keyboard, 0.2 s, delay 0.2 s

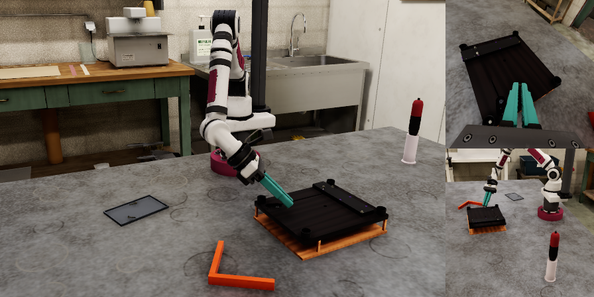R 155 453 880, 71 69 -11, -13 -2 -99, 6. Camera 537, 0 34 94, 100 0 0

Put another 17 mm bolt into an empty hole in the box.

> d43 r4 w14 i1 q13 l6 x6
